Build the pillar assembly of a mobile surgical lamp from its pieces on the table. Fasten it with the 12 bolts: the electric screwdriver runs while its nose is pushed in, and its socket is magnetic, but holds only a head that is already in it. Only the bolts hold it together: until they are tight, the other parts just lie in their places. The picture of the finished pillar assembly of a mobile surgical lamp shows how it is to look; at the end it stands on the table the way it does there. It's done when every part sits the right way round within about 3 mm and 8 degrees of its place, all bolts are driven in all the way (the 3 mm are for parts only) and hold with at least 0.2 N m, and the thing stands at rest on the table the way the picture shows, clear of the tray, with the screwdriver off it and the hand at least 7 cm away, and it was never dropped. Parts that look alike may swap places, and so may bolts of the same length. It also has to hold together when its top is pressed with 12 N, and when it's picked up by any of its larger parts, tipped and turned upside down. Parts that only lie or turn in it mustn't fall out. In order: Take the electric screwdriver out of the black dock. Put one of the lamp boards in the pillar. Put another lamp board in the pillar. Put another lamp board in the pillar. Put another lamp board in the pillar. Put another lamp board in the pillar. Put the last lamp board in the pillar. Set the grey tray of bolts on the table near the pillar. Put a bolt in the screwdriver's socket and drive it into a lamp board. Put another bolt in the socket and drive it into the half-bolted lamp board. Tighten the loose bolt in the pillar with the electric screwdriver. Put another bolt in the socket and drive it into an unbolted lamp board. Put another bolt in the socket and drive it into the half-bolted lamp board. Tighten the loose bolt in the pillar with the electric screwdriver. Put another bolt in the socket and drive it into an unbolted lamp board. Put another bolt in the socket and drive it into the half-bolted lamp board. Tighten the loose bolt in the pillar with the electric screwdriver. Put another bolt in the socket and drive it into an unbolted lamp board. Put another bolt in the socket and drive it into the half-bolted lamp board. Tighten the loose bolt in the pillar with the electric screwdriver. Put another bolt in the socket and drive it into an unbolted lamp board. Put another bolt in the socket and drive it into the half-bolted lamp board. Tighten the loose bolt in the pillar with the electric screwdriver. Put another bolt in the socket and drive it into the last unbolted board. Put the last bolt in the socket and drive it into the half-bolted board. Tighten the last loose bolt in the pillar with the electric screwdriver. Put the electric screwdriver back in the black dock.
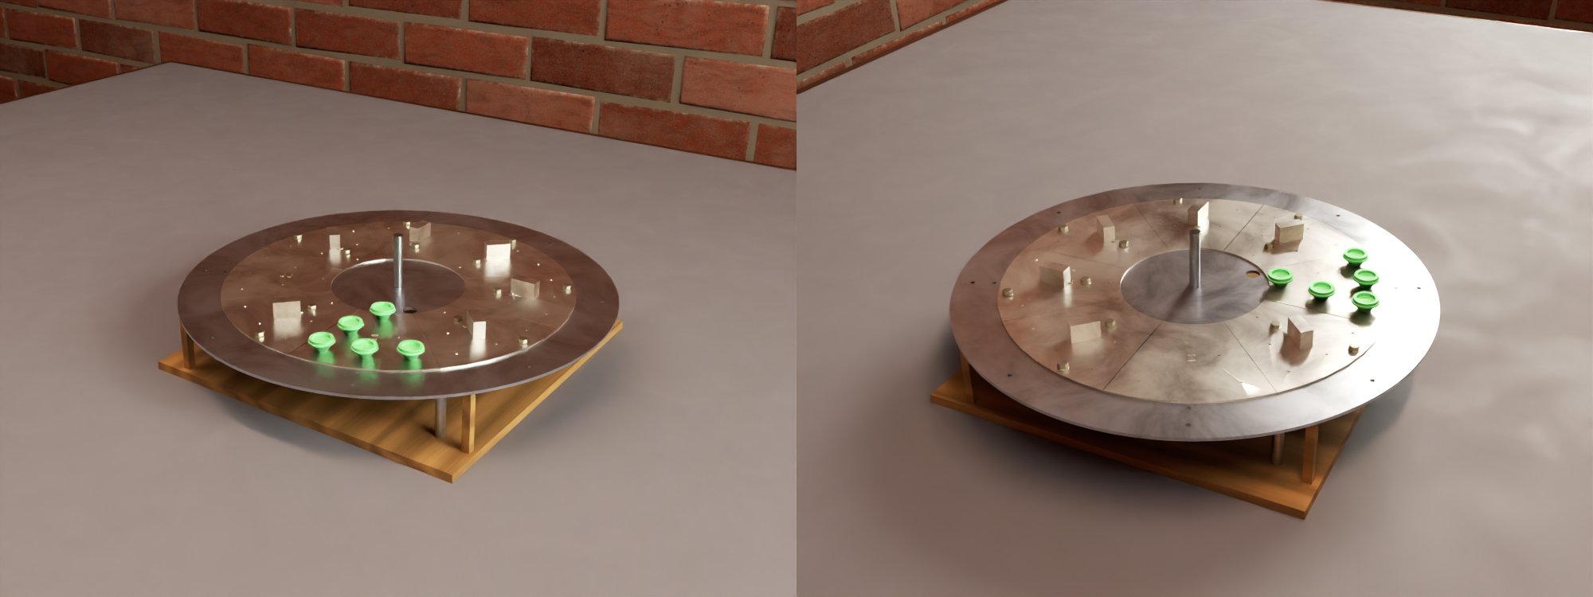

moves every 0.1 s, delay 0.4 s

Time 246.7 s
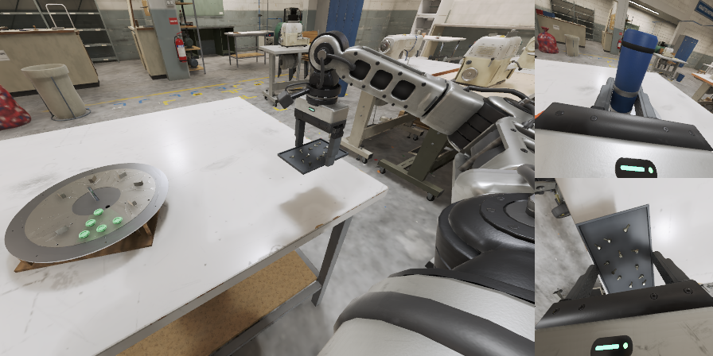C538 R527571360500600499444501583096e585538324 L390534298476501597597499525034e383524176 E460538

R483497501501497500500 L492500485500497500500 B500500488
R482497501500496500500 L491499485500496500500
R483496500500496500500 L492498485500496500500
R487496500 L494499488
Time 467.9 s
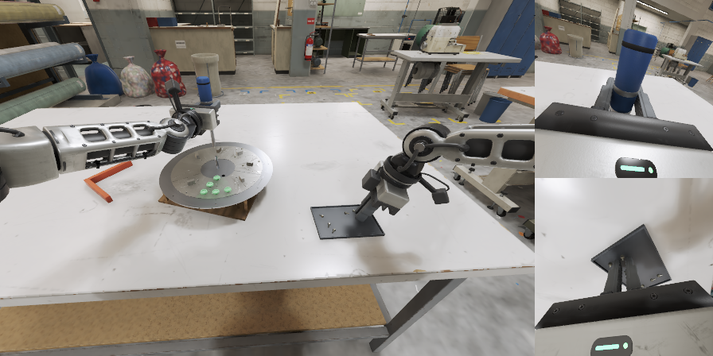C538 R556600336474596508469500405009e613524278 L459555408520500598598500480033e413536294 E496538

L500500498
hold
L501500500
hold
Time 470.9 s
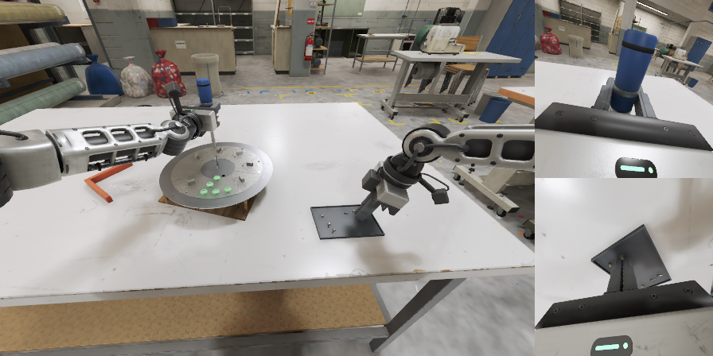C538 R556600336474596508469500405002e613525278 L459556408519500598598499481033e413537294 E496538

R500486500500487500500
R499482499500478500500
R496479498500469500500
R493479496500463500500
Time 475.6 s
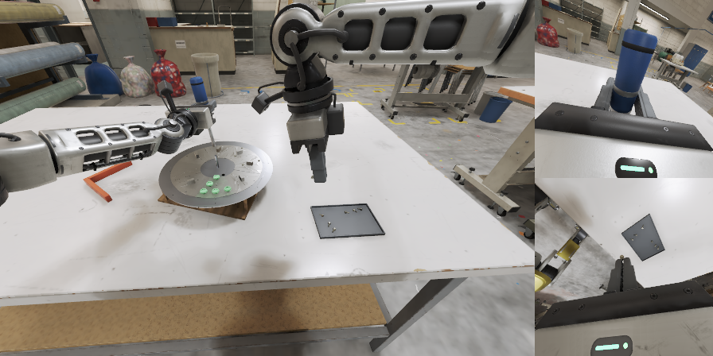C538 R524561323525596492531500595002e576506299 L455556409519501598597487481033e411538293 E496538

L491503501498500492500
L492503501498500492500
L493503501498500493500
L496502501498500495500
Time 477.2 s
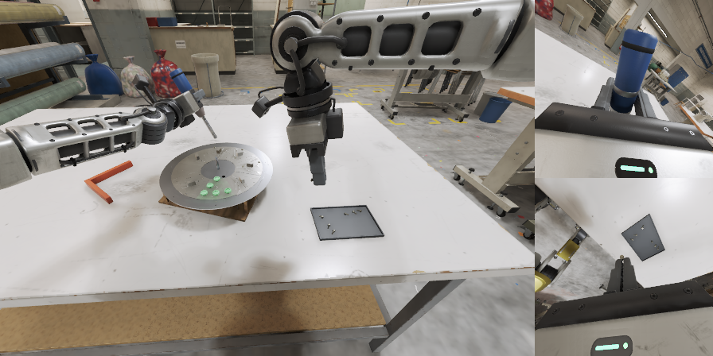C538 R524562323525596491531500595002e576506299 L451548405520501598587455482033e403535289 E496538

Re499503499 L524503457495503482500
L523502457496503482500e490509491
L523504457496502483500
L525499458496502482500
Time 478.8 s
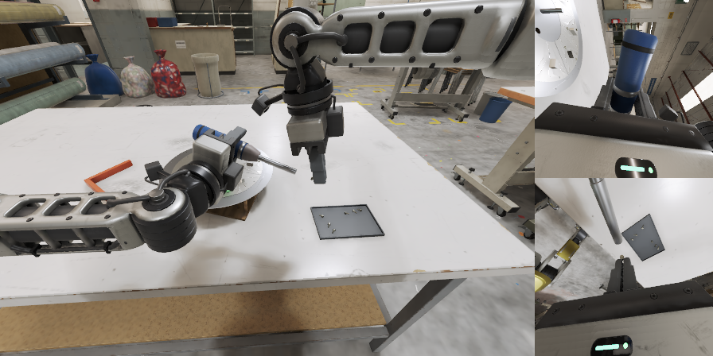C538 R524561323525596491531500595002e576506299 L488552343531501595523403494033e400550284 E496538

hold
hold
hold
hold
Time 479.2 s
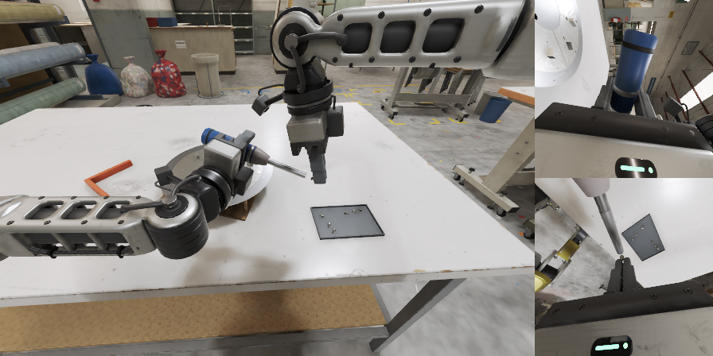C538 R524561323525596491531500595002e576506299 L491553343532501595523403494033e401551285 E496538

hold
L500500499
hold
hold
L500499500
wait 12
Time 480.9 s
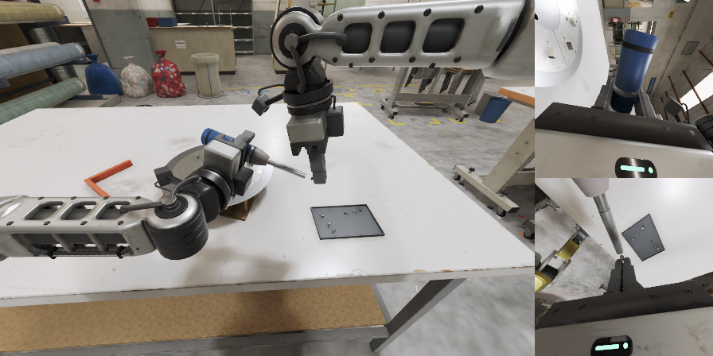C538 R524561323525596491531500595002e576506299 L490553342532501595523403493033e401551285 E496538

hold
R498500501
R497499502
R495498502
R494497501
R495498501
R497499501
R497499501
R496499501
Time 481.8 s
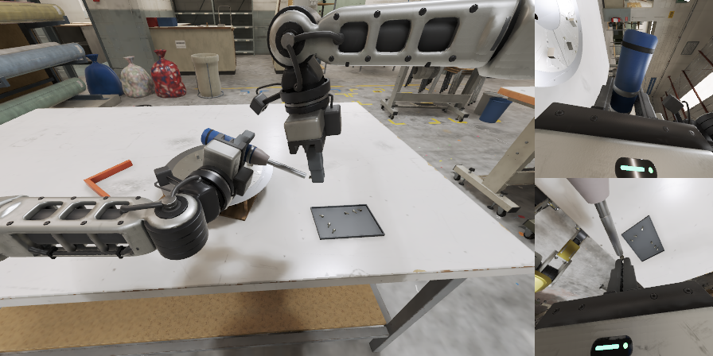C538 R522561324525596491531500595002e574506299 L490553342532501595523403493033e401551285 E496538

R495499501
R495499501
R494499501
R494499501
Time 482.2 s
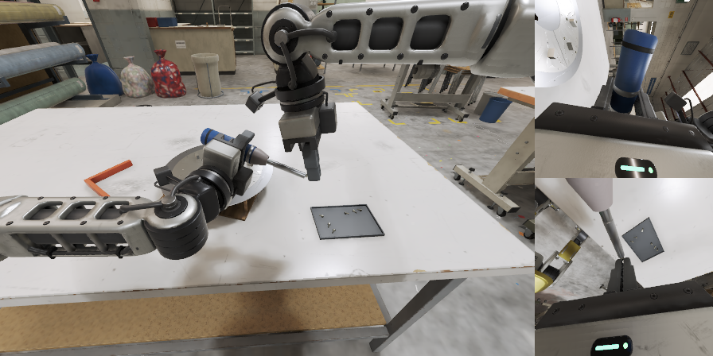C538 R521560324526596491532500595002e573506300 L490553343531501595523403493033e401551285 E496538

R494498501
L504500498500500500500
R497499500
L503500499
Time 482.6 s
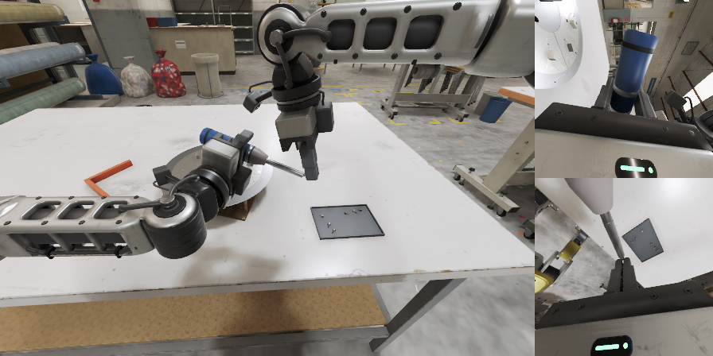C538 R520560324527596491532500595002e571506300 L490553343531501595524403493033e401551285 E496538

R499500499
R501501499
R502500499
R503500499
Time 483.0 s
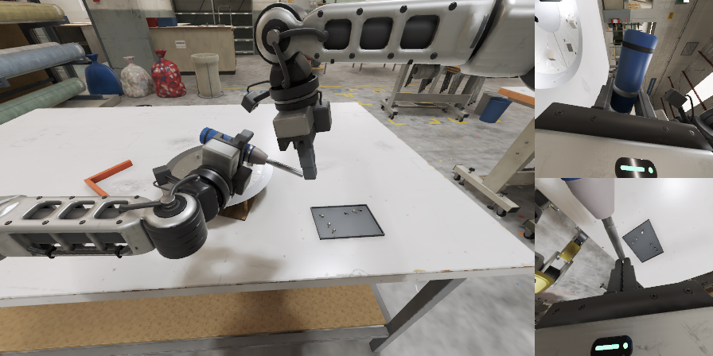C538 R520560324527596491532500595002e571506300 L490553343531501595524403493033e401551285 E496538

hold
hold
hold
hold
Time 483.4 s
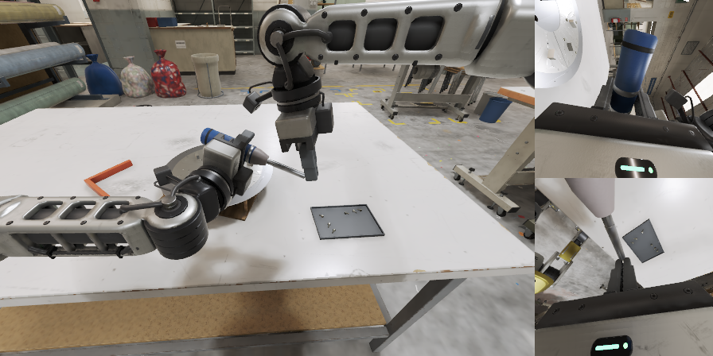C538 R520561324525596491531500595002e573506300 L490553343531501595524403493033e401551286 E496538

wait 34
R501500499500500499516
hold
hold
hold
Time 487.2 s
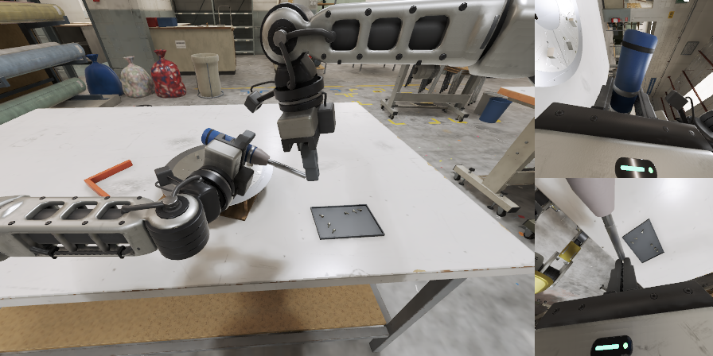C538 R521561324525596492531500595002e573506300 L491553343531501595523403493033e402551286 E496538

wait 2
R500501500
R503503500500499501500 L498499501
R508506500500499501492 L495498502501500501500
R514510502500498502500 L491496509502500505500
R518516504500496503500 L487494517503499511500
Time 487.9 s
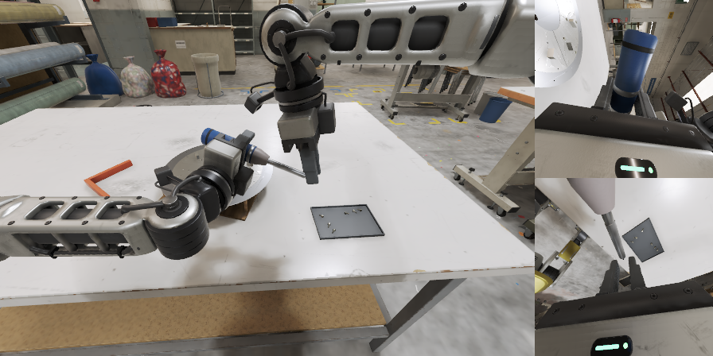C538 R521561324526596492531500595018e573506300 L490553343531501595523403493033e401551286 E496538

R523524509501493505500 L484493526504498517500
R526530513501491507500 L482493534505498523500
R527532515501491508500 L481493540507498528500e496472501
R527533515501490507500e528519490 L480492543508498530500
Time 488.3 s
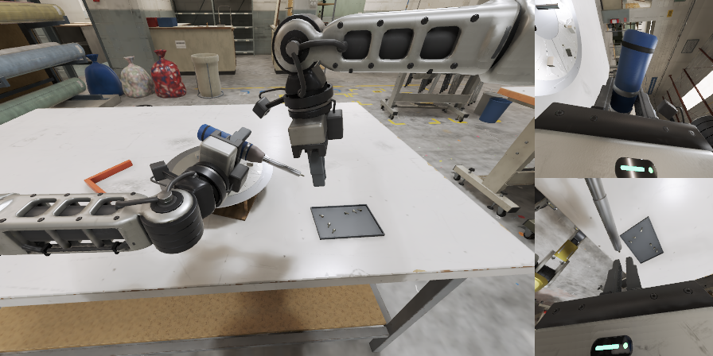C538 R526565325523597493528501596010e579509299 L487552346531501595531405491033e399548284 E496538

R527532516501490507500 L480491543508497531500
R526531516501490508500 L480490544508497531500
R525530514501491507500 L482491544508497531500
R522527512501492506500 L482490544508497531500
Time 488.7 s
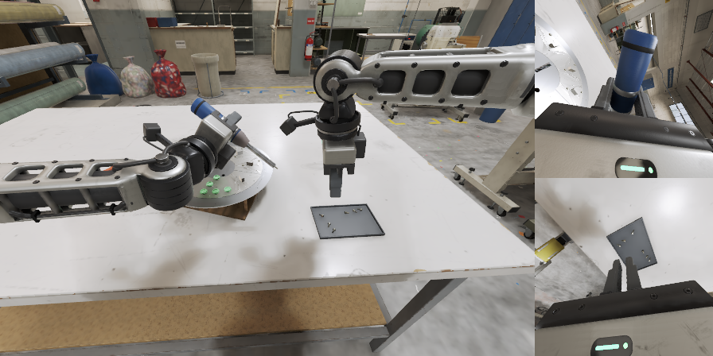C538 R537578331514599497514501599010e591517296 L479548363527503596564425484033e397537285 E496538

R517520509501494505500 L483493541507498529500e516481509
R513513506501496504500 L483497538507498527500
R508506503501498502500 L486505530506498522500
R503502501 L490512521504498515500
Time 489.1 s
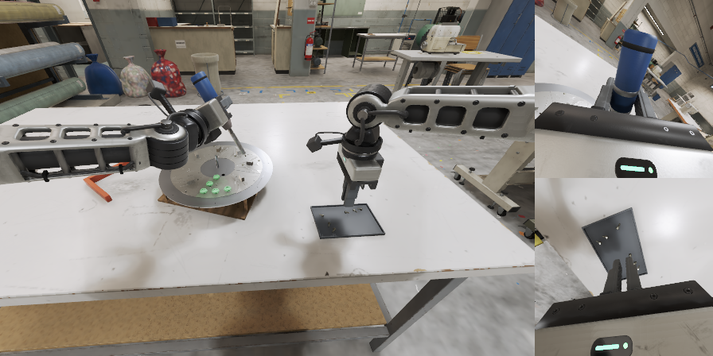C538 R548590337504600499501501600010e600525291 L471544382522502597591464480033e401528287 E496538

L495517511502499508500
L497518504
L499514500500500501500
L500508499
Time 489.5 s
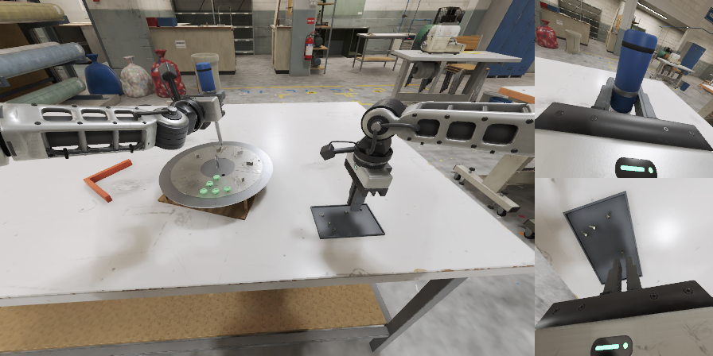C538 R552594338500600500497500600010e603527289 L465546395519500598598497481033e407526291 E496538

L501503500
L501501500
hold
hold
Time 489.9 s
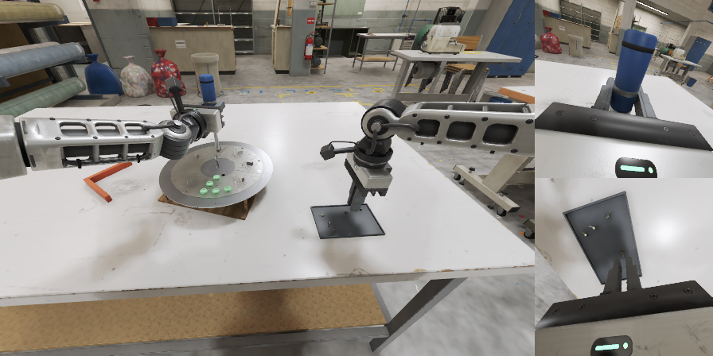C538 R551594338500600500497500600010e603527290 L464552396519500598598500481033e408530291 E496538

hold
hold
hold
hold
hold
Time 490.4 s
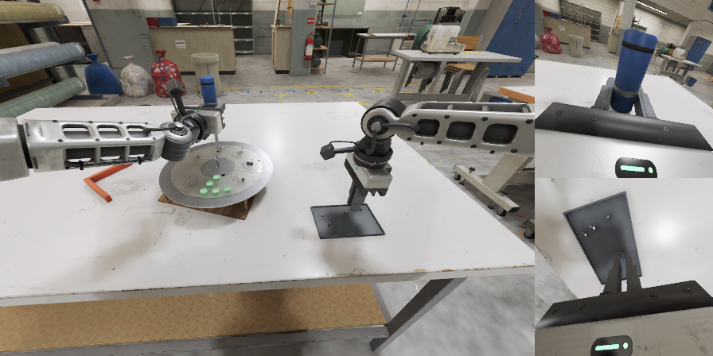C538 R551594338500600500497500600010e603527290 L465552396519500598598500481033e408530291 E496538

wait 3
R499501500
R497502500
R495504500
R494505500500501500500
R495505499
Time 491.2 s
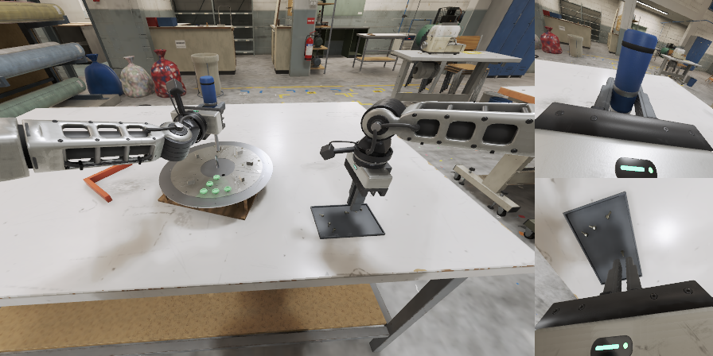C538 R551594338500600500497500600010e603527290 L465552396519500598598500481033e408530291 E496538

R496505499
R497506499
R499506500
R500505500
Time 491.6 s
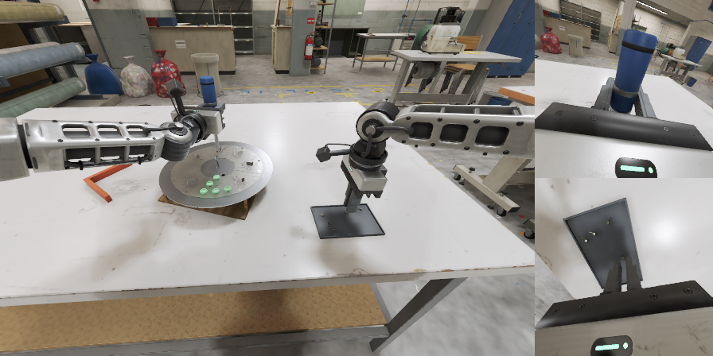C538 R549596338500600500498500600010e602528291 L465552396519500598598500481033e408530291 E496538

R501505500
R500504500
R500503500
hold
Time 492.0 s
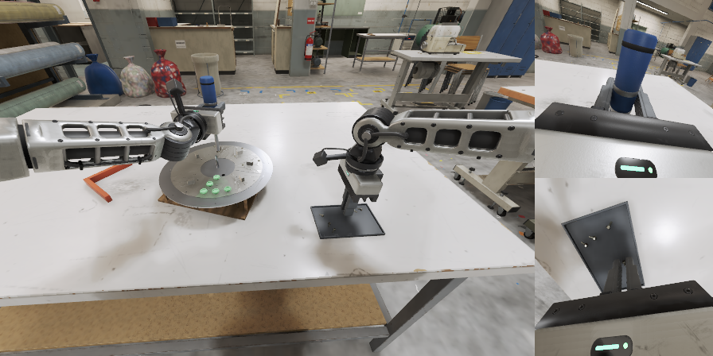C538 R548599338500600500498500600010e601529291 L465552396519500598598500481033e408530291 E496538

hold
hold
hold
hold
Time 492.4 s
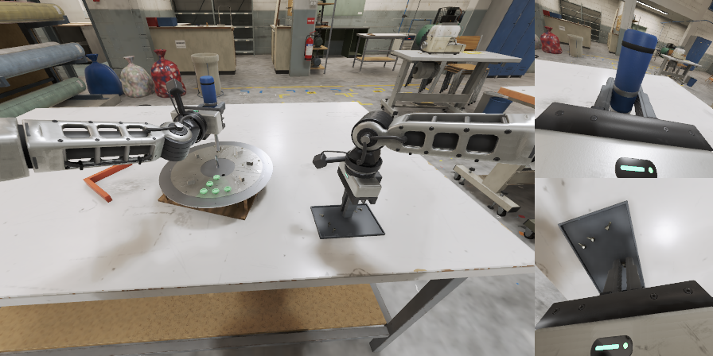C538 R548600338500600500498500600010e601529292 L465552396519500598598500481033e408530291 E496538

hold
R500500500500500500497
hold
hold
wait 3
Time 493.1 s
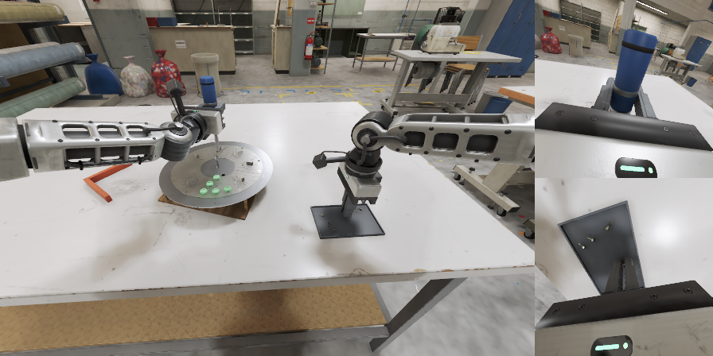C538 R548600338500600500498500600007e601529292 L465552396519500598598500481033e408530291 E496538

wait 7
R500499500
R500497500
R499496499
R496496499
R494497498
R493498498
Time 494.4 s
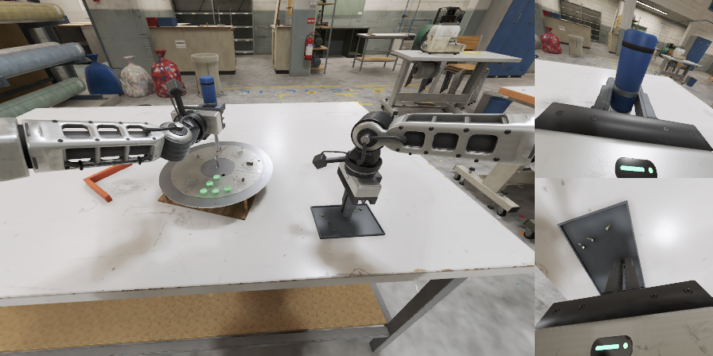C538 R548600338500600500498500600007e601529292 L465552396519500598598500481033e408530291 E496538

R494501498
R495503499
R497504500
R499504500500500500505
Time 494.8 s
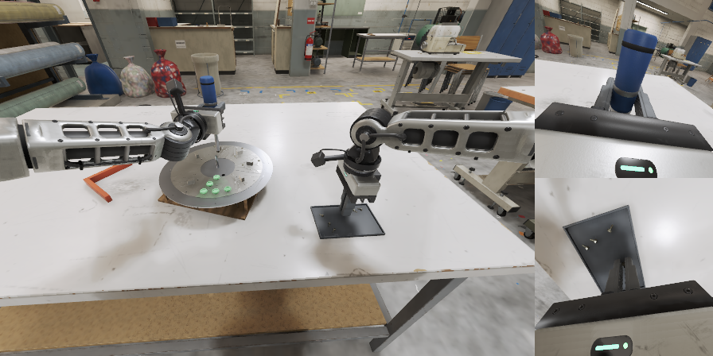C538 R547598338500600500498500600007e600529292 L465552396519500598598500481033e408530291 E496538

hold
hold
hold
hold
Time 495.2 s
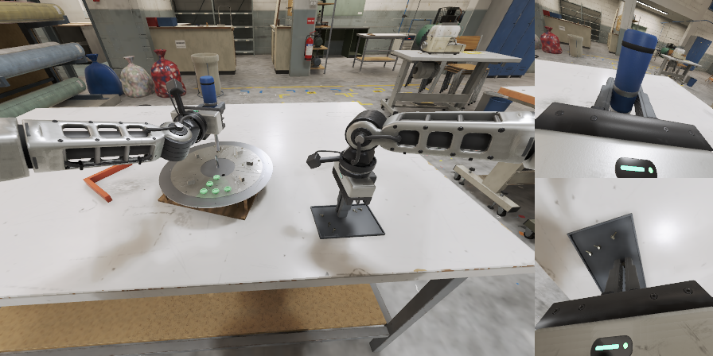C538 R545600337500600500498500600009e599529293 L465552396519500598598500481033e408530291 E496538

hold
hold
hold
hold
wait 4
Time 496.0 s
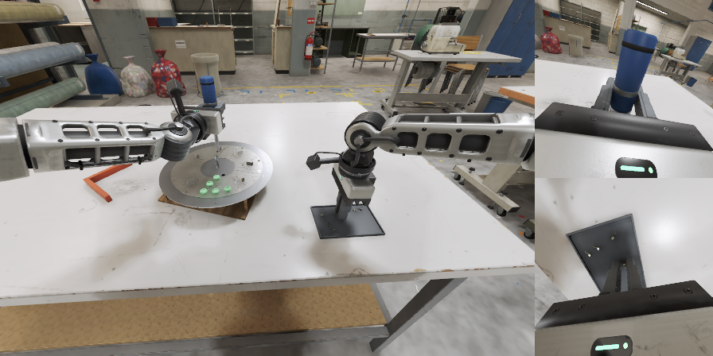C538 R545600337500600500498500600012e599529293 L465552396519500598598500481033e408530291 E496538

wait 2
R500499500
R500497499
R500495499
R500493499
R500492500
R500492500
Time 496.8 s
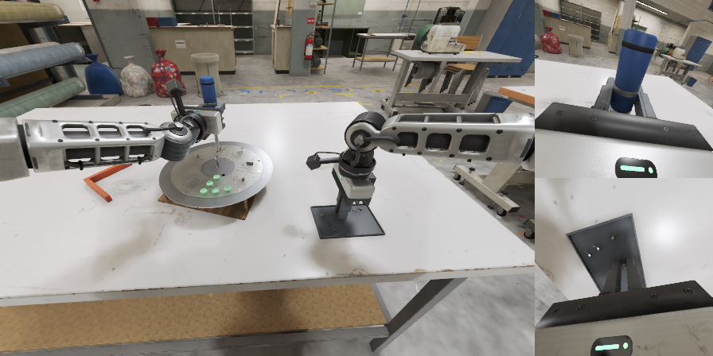C538 R545599337500600500498500600012e599529293 L465552396519500598598500481033e408530291 E496538

R501494500
R502496500500500500503
R503497500
R504497500500500500495
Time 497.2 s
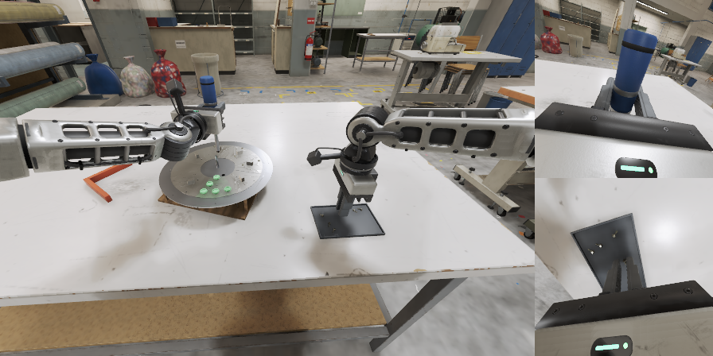C538 R545596337500600500498500600012e600528292 L465552396519500598598500481033e408530291 E496538

R506498500
R506498500
hold
R501499499
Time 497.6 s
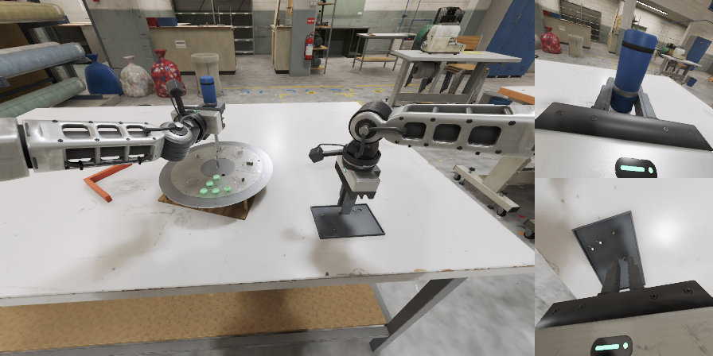C538 R546595337500600500498500600008e601527292 L465552396519500598598500481033e408530291 E496538

hold
hold
hold
hold
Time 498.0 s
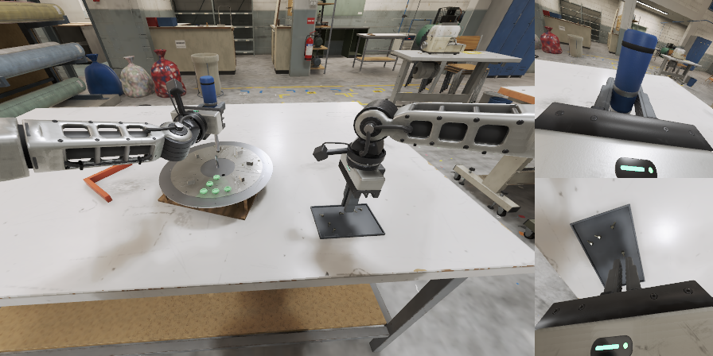C538 R548594337500600500498500600009e602527291 L465552396519500598598500481033e408530291 E496538

hold
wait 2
R500500500
hold
hold
